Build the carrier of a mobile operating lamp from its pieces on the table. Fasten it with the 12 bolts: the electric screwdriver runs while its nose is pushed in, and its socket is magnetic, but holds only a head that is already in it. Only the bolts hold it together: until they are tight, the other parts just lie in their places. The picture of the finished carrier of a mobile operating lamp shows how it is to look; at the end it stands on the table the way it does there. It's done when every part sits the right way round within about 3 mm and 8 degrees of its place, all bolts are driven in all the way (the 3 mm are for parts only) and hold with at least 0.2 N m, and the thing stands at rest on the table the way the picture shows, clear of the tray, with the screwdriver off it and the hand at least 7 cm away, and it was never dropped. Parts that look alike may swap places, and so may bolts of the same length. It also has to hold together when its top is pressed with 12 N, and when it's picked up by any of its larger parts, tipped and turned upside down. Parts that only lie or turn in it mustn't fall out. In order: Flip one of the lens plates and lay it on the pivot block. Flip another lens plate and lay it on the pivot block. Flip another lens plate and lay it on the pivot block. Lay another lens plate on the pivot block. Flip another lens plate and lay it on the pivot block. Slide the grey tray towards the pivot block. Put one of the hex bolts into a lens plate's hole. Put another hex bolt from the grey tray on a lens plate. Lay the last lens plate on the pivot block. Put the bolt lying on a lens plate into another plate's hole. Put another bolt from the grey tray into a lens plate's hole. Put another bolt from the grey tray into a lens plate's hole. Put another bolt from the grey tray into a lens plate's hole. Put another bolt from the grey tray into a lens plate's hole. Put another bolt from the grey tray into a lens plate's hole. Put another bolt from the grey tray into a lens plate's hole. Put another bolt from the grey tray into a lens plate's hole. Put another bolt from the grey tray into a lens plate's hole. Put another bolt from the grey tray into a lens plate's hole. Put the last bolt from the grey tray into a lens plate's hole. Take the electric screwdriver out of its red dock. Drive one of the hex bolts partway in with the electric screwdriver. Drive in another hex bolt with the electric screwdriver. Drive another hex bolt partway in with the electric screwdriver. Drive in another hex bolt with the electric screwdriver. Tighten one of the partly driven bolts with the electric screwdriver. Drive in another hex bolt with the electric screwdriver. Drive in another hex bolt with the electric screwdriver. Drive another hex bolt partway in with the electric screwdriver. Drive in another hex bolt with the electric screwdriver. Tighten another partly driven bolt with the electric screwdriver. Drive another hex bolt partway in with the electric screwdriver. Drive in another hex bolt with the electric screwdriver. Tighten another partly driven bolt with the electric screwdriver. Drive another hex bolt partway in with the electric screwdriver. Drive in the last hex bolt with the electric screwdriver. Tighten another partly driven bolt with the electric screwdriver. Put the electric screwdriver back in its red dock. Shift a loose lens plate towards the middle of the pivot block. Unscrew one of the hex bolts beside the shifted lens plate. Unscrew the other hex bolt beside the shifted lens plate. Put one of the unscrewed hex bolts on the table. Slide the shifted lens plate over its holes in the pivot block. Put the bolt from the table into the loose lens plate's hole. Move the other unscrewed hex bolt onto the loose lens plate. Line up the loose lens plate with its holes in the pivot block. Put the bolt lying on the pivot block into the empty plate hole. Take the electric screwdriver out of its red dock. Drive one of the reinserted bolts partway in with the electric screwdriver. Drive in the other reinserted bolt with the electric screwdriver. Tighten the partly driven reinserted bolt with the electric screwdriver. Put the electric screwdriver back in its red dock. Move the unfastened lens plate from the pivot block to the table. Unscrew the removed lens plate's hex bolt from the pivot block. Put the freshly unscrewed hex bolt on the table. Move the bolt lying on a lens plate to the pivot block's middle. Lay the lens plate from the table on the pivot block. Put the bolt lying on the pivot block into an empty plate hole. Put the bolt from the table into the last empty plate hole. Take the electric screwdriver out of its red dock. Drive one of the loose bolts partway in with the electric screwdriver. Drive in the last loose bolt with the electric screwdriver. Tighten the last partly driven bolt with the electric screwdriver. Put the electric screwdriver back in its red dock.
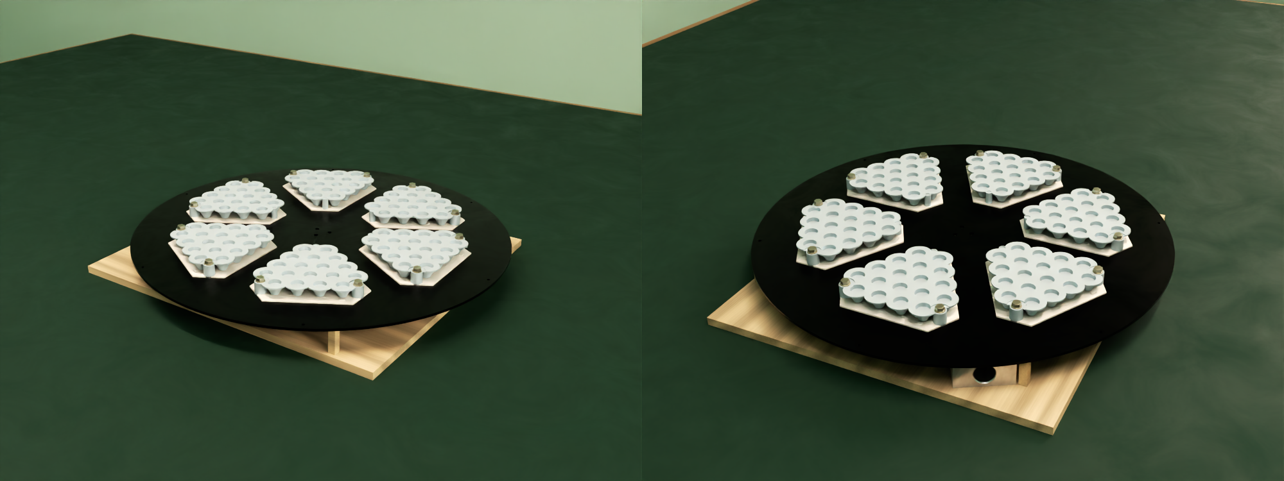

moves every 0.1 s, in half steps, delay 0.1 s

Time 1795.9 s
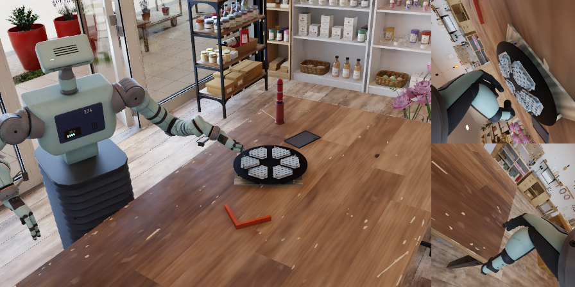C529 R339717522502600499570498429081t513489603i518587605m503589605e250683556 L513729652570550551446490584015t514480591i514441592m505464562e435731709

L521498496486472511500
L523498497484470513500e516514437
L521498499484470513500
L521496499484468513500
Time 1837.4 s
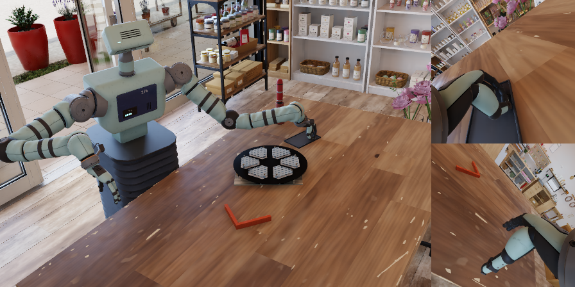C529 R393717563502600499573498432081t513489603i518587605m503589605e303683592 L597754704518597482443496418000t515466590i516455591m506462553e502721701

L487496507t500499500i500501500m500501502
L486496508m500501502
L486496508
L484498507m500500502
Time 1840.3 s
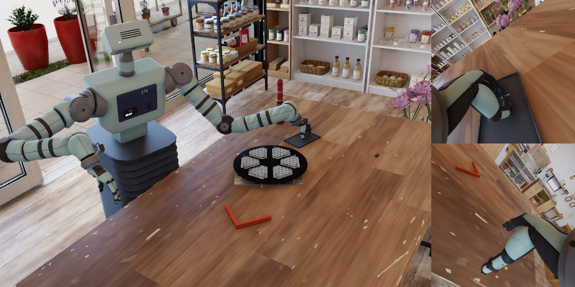C529 R393717563502600499573498432081t513489603i518587605m503589605e303683592 L591754707518597482443496418007t514475591i515446592m506464562e496726700

L499496501
L499494501
L499490501
L497484500t500501500
L496478501t500502500i500498500
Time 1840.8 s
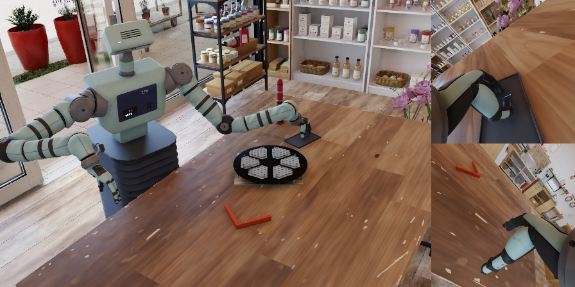C529 R393717563502600499573498432081t513489603i518587605m503589605e303683592 L591752707518597482443496418007t514475591i515446592m506464562e497726700

L493476504
L491478506
L494482503
L496488501
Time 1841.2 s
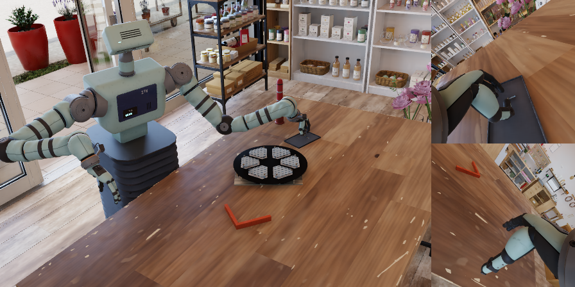C529 R393717563502600499573498432081t513489603i518587605m503589605e303683592 L590748707518597482443496418010t514476591i515444592m506464562e496726699

hold
hold
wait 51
L499496504500504500500
L497498508500510500500
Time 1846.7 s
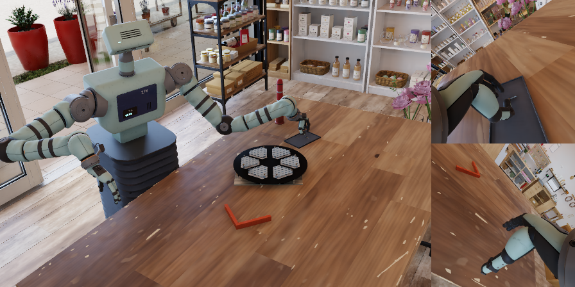C529 R393717563502600499573498432081t513489603i518587605m503589605e303683592 L590748707517597482442496419010t514477591i515444592m506464562e496726699

L497498511499514499500
L497498511499514499500
L497498508500510500500
L497498506500506500500
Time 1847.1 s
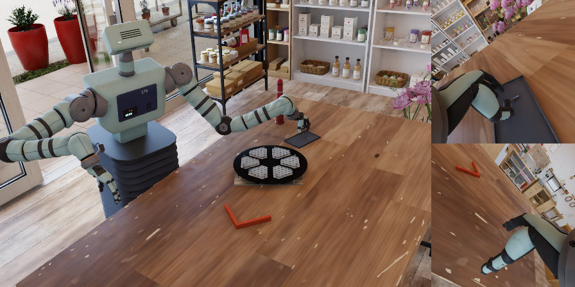C529 R393717563502600499573498432081t513489603i518587605m503589605e303683592 L589748709516597480434496425010t514477591i515444592m506464562e495728702

hold
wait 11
L500498500t500498500i500502500
L500500500t500497499i500503499
L501502499500502500500t501495498i501505498m500500498
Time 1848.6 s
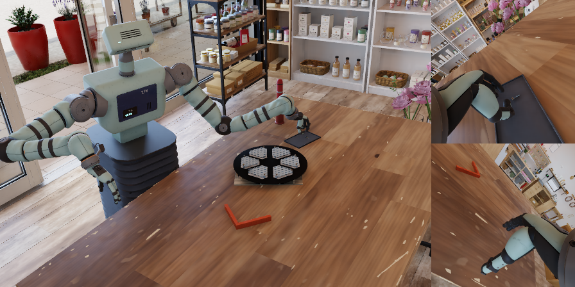C529 R393717563502600499573498432081t513489603i518587605m503589605e303683592 L589748709516597480433496425009t514476591i515445592m506464562e495728702

L503502497t501494497i501506497m500500497
L504502496500502500500
L503504494t500496499m500500497
L501506496500502500500i500502500m500500497
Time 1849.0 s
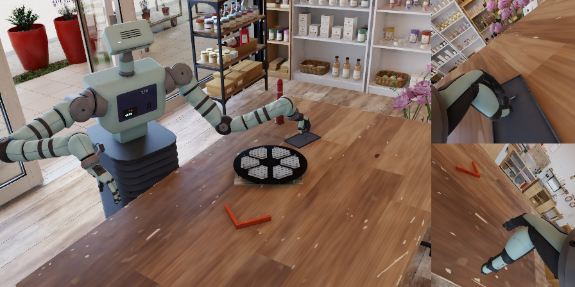C529 R393717563502600499573498432081t513489603i518587605m503589605e303683592 L590749708515597480432496426000t515470588i516451589m506464559e495728702

L503506497500504500500t499504503i499497503m500500502
L504504496m500499503
L504504496
L501506499499502499500m500500502
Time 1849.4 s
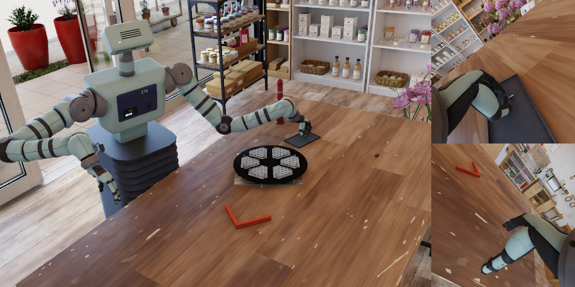C529 R393717563502600499573498432081t513489603i518587605m503589605e303683592 L591751707515597480431496428004t514472590i515449592m506463560e496728703

L500506500t500501500
L499508501500500500500
L497508500m500500501
L497506500
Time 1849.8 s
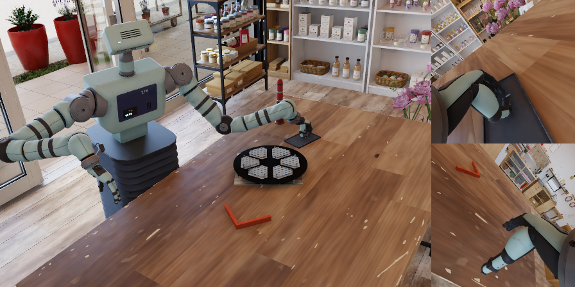C529 R393717563502600499573498432081t513489603i518587605m503589605e303683592 L591753707515597480431496428005t514474591i515448592m506464561e495728703

L499508501
L499496501
L499496501i500499500
hold
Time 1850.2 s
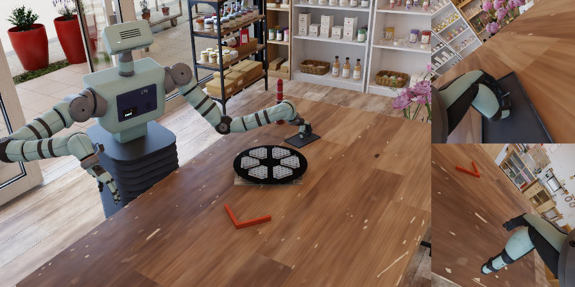C529 R393717563502600499573498432081t513489603i518587605m503589605e303683592 L591754706515597480431496428005t514474591i515448592m506463562e495728703

hold
hold
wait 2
L500500500
L500502500t500498500i500502500
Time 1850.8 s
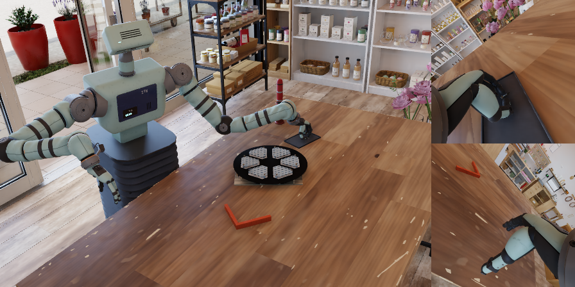C529 R393717563502600499573498432081t513489603i518587605m503589605e303683592 L591754706515597480431496428006t514474590i515447591m506463562e495728703

Lt500498499
Lt501496499i501504499m500500498
Lt501494498i501505498m500500497
Lt501495498
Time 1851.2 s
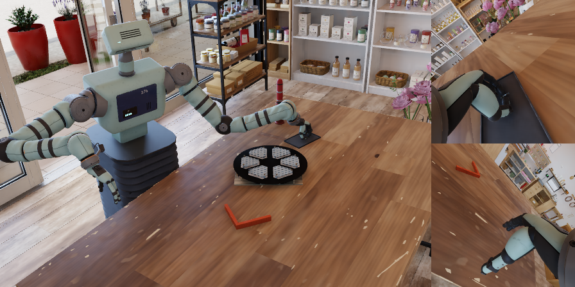C529 R393717563502600499573498432081t513489603i518587605m503589605e303683592 L592754706515597480431496428000t515470589i516451590m506463560e495728703

L497494503t500496499i500503499m500500497
Lt500497499i500503499m500500497
L499500501
L500502500t500497500i500503500m500500497
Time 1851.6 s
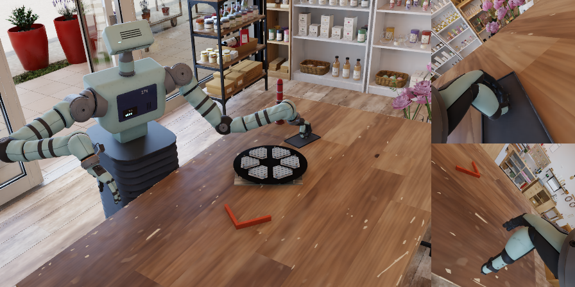C529 R393717563502600499573498432081t513489603i518587605m503589605e303683592 L591754706515597480431496428000t515466588i516454589m506463557e495728703

hold
Lt500497499m500500498
Lt501496499i501504499m500500498
hold
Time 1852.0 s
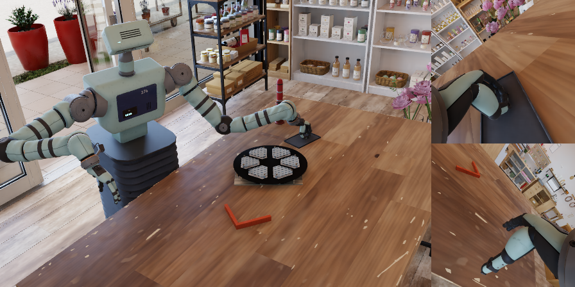C529 R393717563502600499573498432081t513489603i518587605m503589605e303683592 L591754706515597480431496428000t515466589i516455590m506463554e495728703

Lm500499498
Lt500496498
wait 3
Li500504498
hold
hold
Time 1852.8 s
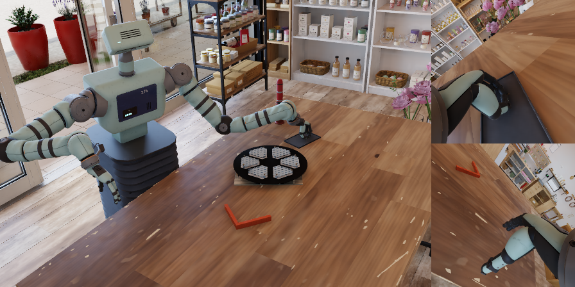C529 R393717563502600499573498432081t513489603i518587605m503589605e303683592 L591754706515597480431496428000t515466589i516455590m506462553e495728703

hold
hold
hold
hold
hold
Lt501496498
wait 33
L499496501t501498499i501503499
L499492501i500502499
L499488501501502501500t500499500m500500501
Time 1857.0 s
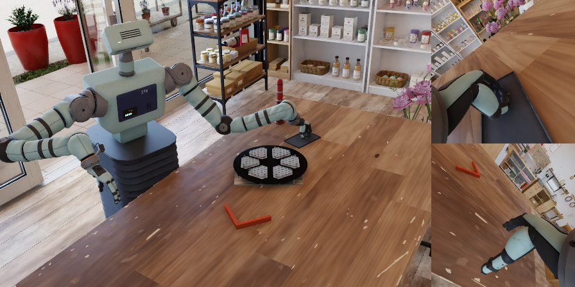C529 R393717563502600499573498432081t513489603i518587605m503589605e303683592 L591754706515597480431496428000t515466589i516455591m506462553e495728703

L501484501503504503500i500501499
L501484501506508506500m500500502
L500488503508512506500
L499490501510512507500m500500502
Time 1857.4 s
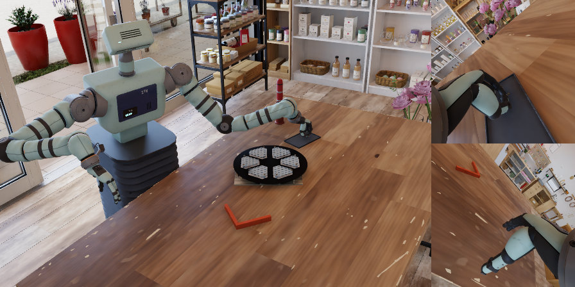C529 R393717563502600499573498432081t513489603i518587605m503589605e303683592 L592751706510598483427496432000t515466590i516455591m506462554e497727703

L499490501510512510500
L499490501510512510500m500501502
L499490501510514507500
L499490501510514507500
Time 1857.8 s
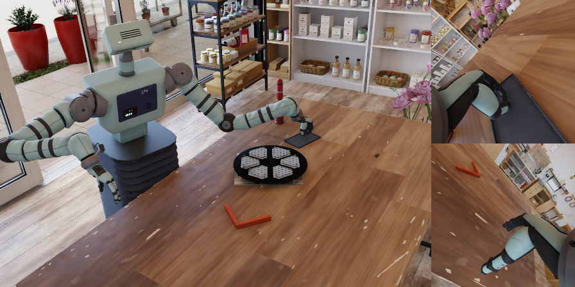C529 R393717563502600499573498432081t513489603i518587605m503589605e303683592 L592750707502600491421496439000t515466590i516455591m506463556e499725703

L500490503511512509500
L500490503510512507500
L500490503508512509500
L499492501510514510500
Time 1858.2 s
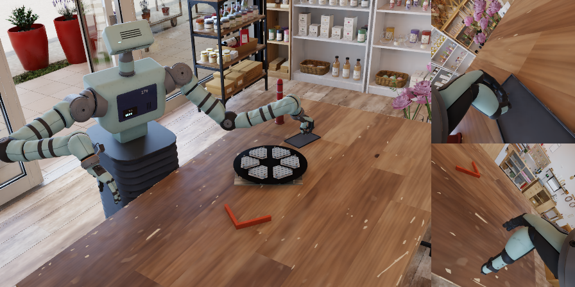C529 R393717563502600499573498432081t513489603i518587605m503589605e303683592 L592748707495600498415495447000t515466590i516455591m506463556e501723704

L499492501511514509500
L499490501510512507500
L500490500510512507500
L500490500510512507500
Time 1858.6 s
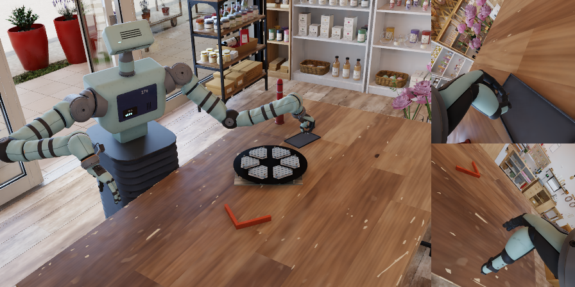C529 R393717563502600499573498432081t513489603i518587605m503589605e303683592 L592747707489599508411494455000t515466590i516455591m506463556e503721704

L499492501508514509500
L499492501510514507500
L499492501511512506500
L497492500513512504500
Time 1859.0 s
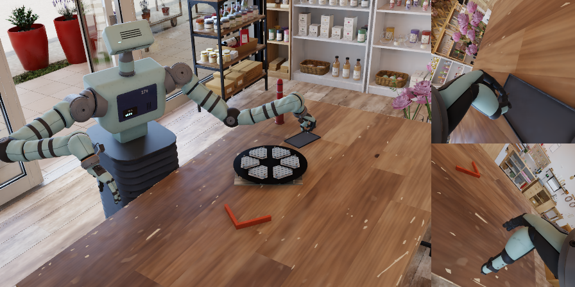C529 R393717563502600499573498432081t513489603i518587605m503589605e303683592 L592745707485597517407492464000t515466590i516455591m506463556e505719704

L499492499513512504500
L499492499513514504500
L497492500513514504500
L499492501511512503500
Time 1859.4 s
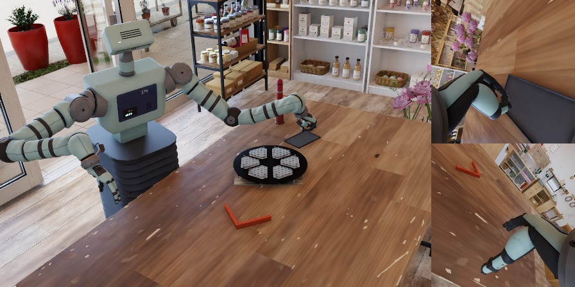C529 R393717563502600499573498432081t513489603i518587605m503589605e303683592 L592744707484594528404492473000t515466590i516455591m506463556e505719705

L499492501511512503500
L499492501513512504500
L500490500513512504500
L499490499511514503500
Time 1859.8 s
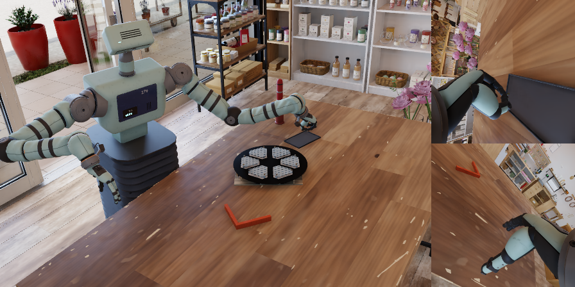C529 R393717563502600499573498432081t513489603i518587605m503589605e303683592 L592743707484591539402491481000t515466590i516455591m506463556e506718705

L497492500511514503500
L496492501513512504500
L497490500513512504500
L497492500513514504500
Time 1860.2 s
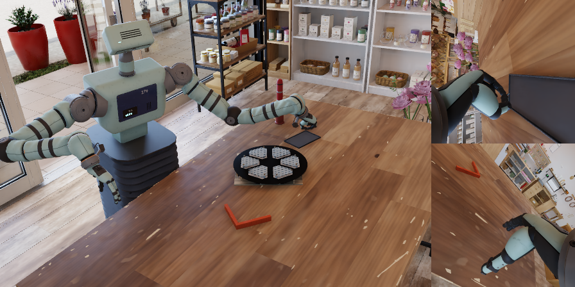C529 R393717563502600499573498432081t513489603i518587605m503589605e303683592 L592741706486586549401489490000t515466590i516455591m506463556e506719706

L497492503514514503500
L497492503513512502500
L497492503511512503500
L497492503513512502500
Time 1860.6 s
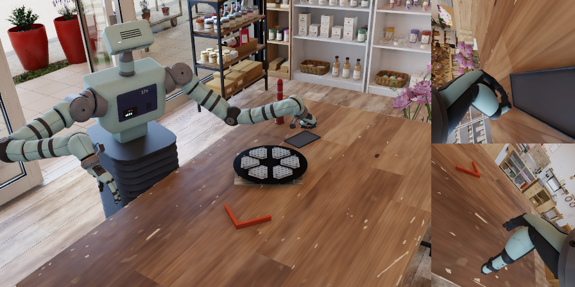C529 R393717563502600499573498432081t513489603i518587605m503589605e303683592 L592740706489580559401487499000t515466590i516455591m506463556e505719707

L499490501513512499500
L497492500513512499500
L496494501513514499500
L496492501513514499500
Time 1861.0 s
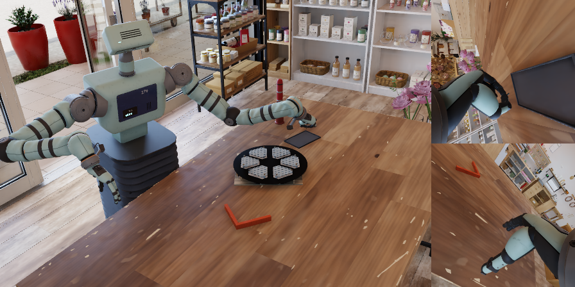C529 R393717563502600499573498432081t513489603i518587605m503589605e303683592 L592738706496574567401488508000t515466590i516455591m506463556e504721709

L497492503513512499500e500504517
L497492503513512499500
L496492501513512499500
L496492501513514499500
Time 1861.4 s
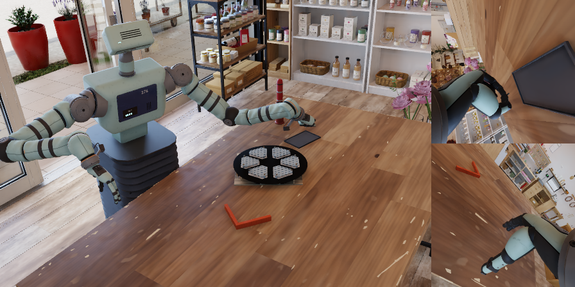C529 R393717563502600499573498432081t513489603i518587605m503589605e303683592 L592737706504566575402487516000t515466590i516455591m506463556e503723713

L497494503513514499500
L497494503513512499500
L497492503513512499500
L496492501514512500500
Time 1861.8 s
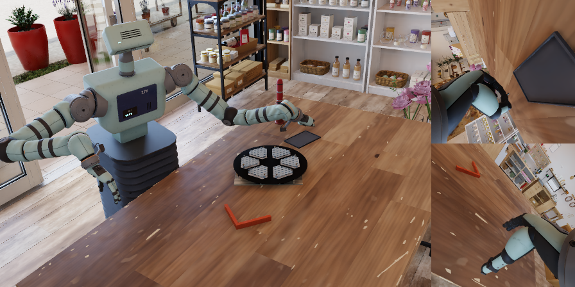C529 R393717563502600499573498432081t513489603i518587605m503589605e303683592 L591736706512558580404486525000t515466590i516455591m506463556e502724717

L496492501513512499500
L496492501513514499500
L496492501513514499500
L490492501510514499500
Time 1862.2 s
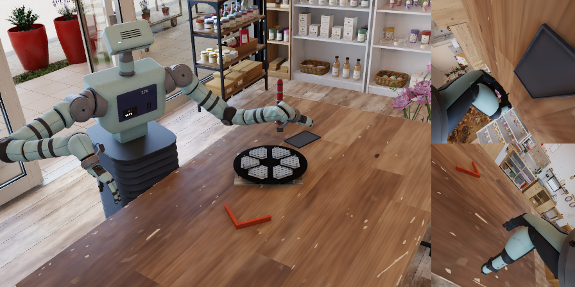C529 R393717563502600499573498432081t513489603i518587605m503589605e303683592 L591734706521550584407484533000t515466590i516455591m506463556e501725721

L483490505504514499500
L477486508501516499500
L476484510500518500500
L477486511500518500500
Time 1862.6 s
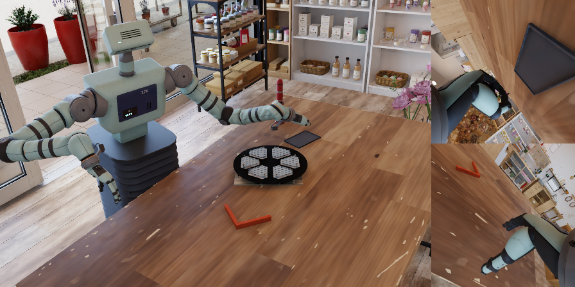C529 R393717563502600499573498432081t513489603i518587605m503589605e303683592 L587732707532548582412484544000t515466590i516455591m506463556e497728728

L477488511500518500500
L476490510500516500500
L476494510500516500500
L476496512500518500500
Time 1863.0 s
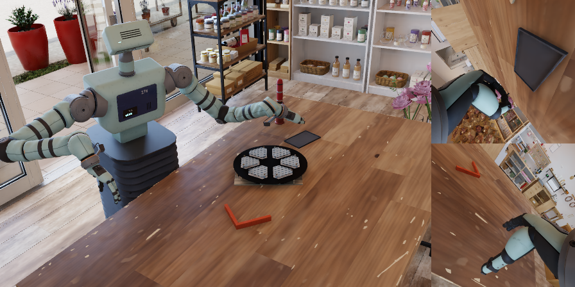C529 R393717563502600499573498432081t513489603i518587605m503589605e303683592 L582731708543547577419484556000t515466590i516455591m506463556e493730737

L474498514500518500500
L476498512500518500500
L477498511501518501500e485492545
L477500511501516501500
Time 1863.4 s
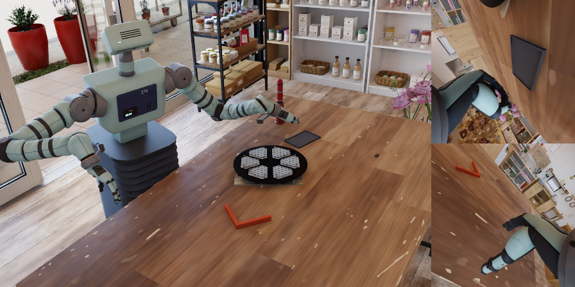C529 R393717563502600499573498432081t513489603i518587605m503589605e303683592 L576731711554547570428483567000t515466590i516455591m506463556e488730747

L477500511499516501500
L482500510499516501500
L487500507500512500500
L493498504
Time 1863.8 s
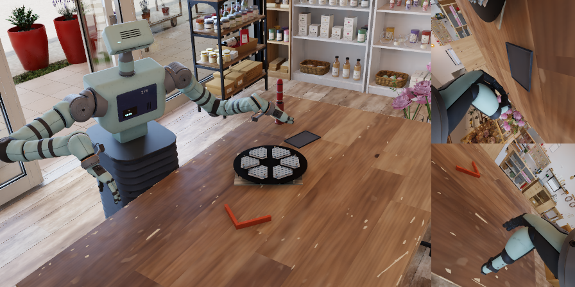C529 R393717563502600499573498432081t513489603i518587605m503589605e303683592 L573731712561548563436483575000t515466590i516455590m506463556e485728755

Lt499500500
hold
hold
hold
